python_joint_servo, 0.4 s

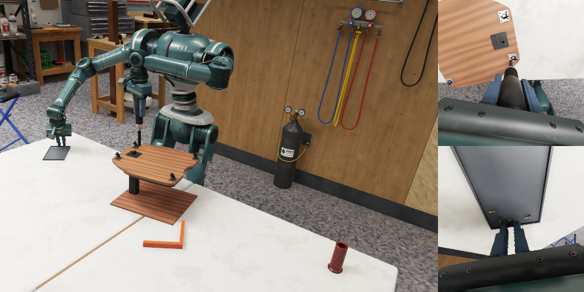R joints 54 50 -87 68 -112 78 -23, 414 -438 22, -25 -26 -93, 72 -69 -1, 12. L joints 93 32 -86 104 -86 95 57, 431 96 335, 0 1 -100, -27 -96 -1, 35. Torso joints 488. Base. Camera 1405 1003 808, -80 -44 -41, -52 85 10
right.servo_j([0.935, 0.877, -1.515, 1.179, -1.958, 1.358, -0.394])
right.gripper.move(0.012)
left.servo_j([1.624, 0.553, -1.508, 1.820, -1.504, 1.651, 0.997])
left.gripper.move(0.035)
torso.move(0.488)
base.move(0.000, 0.000, 0.000)

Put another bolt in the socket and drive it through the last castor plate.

right.servo_j([0.930, 0.862, -1.516, 1.153, -1.959, 1.348, -0.402])
left.servo_j([1.617, 0.553, -1.512, 1.823, -1.508, 1.645, 1.000])
left.gripper.move(0.020)
